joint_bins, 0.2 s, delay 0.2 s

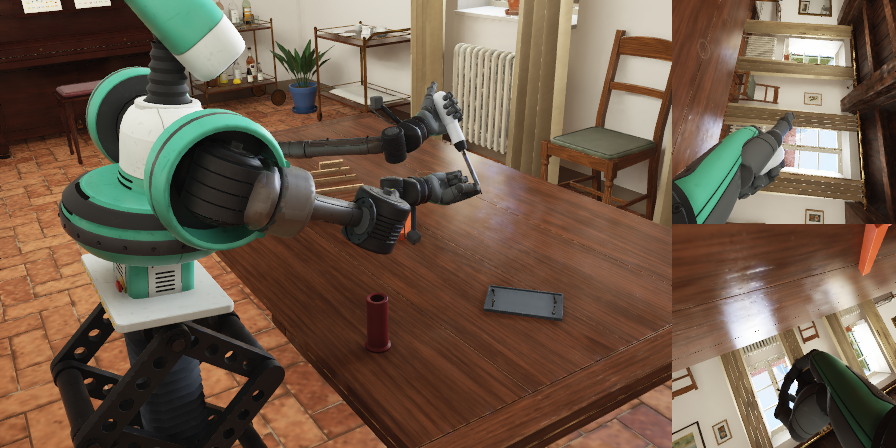R joints 71 1 -86 55 -23 -58 -22, 729 1 156, 80 -55 22, 58 65 -50, 0, tips 18 41 106, 19 53 108, 7 45 63, -10 43 56, -22 42 51. L joints 67 21 -63 74 134 55 45, 752 108 357, 74 -33 59, -60 -71 36, 0, tips 69 -94 79, 21 -35 77, 5 -29 66, -11 -27 62, -26 -32 68. Torso joints 232. Base. Camera -230 -1033 706, 44 79 -41, 86 -50 -4

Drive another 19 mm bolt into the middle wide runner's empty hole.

132 146 131 151 154 147 105 0 128 128 128 128 128 128 128 128 128 128 128 128 128 128 128 127 136 124 127 101 109 160 0 128 128 128 128 128 128 128 128 128 128 128 128 128 128 128 128 128 128 128
